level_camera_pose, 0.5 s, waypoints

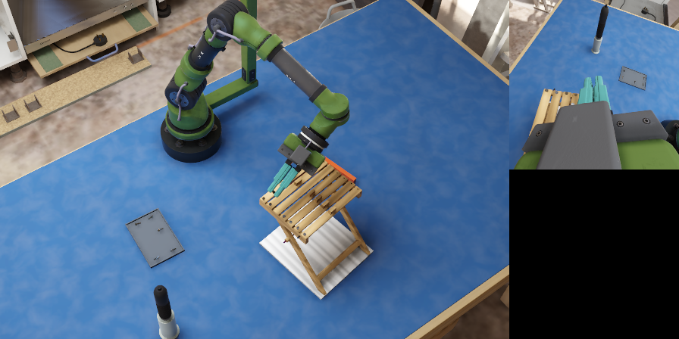R 50 1321 899, -59 58 -57, -80 -29 53, 6. Camera 1605, 0 81 59, 100 0 0
R513830475441558443420471553006

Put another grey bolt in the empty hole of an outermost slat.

R552833487455515412411501546000
